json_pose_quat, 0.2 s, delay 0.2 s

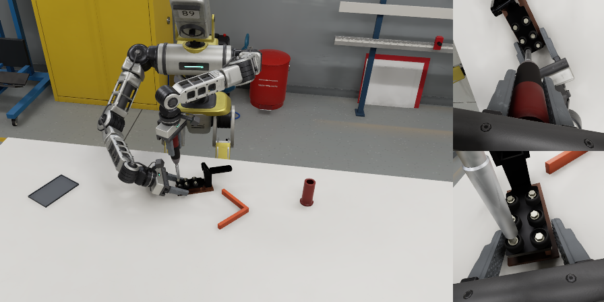R 483 -14 17, -24 85 -47, 96 26 0, 58. L 492 -35 192, -10 5 -99, 89 -44 -11, 33. Base. Camera 1684 150 1055, -81 -1 -59, -3 100 2
{"right": {"position": [0.483, -0.014, 0.017], "rotation": [0.412, -0.520, -0.680, -0.312], "gripper": 0.058}, "left": {"position": [0.492, -0.035, 0.192], "rotation": [0.046, -0.849, -0.526, 0.031], "gripper": 0.033}, "base": [0.000, 0.000, 0.000]}

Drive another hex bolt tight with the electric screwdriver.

{"right": {"position": [0.483, -0.014, 0.015], "rotation": [0.410, -0.521, -0.681, -0.312], "gripper": 0.045}, "left": {"position": [0.493, -0.036, 0.188], "rotation": [0.046, -0.851, -0.522, 0.031], "gripper": 0.010}}
